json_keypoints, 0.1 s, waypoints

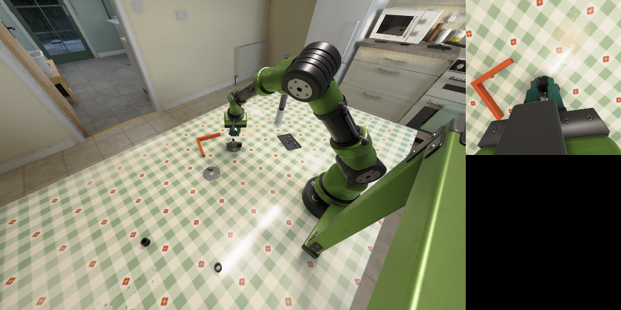R 467 26 74, 24 -21 -95, -66 -75 0, 20. Camera 38 445 547, 50 -47 -73, -69 -73 0
{"arm": {"points": [438.2, 50.6, 188.0, 480.3, 40.9, 74.2, 453.5, 10.7, 74.1]}}

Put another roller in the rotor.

{"arm": {"points": [442.8, 56.5, 169.3, 478.3, 39.2, 55.5, 465.1, 24.1, 55.5]}}
